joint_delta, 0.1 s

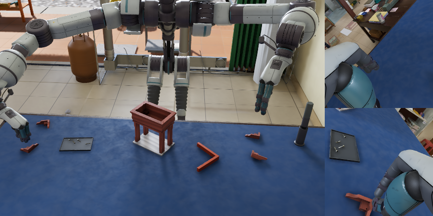R joints 99 70 -88 63 134 -65 -85, 710 -621 831, 2 6 -100, 47 88 6, 0, tips 22 48 150, 25 67 151, 8 54 89. L joints 143 69 -107 96 99 -58 1, 766 413 1131, -1 0 -100, -90 43 1, 119, tips 22 13 152, 30 -125 155, 6 -130 155. Torso joints 431. Base. Camera 1868 103 1803, -83 -6 -55, -7 100 0

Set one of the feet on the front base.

R487501502505502511495500t500496502i499505502m500500499 Lt500500500i500495498 B500500500
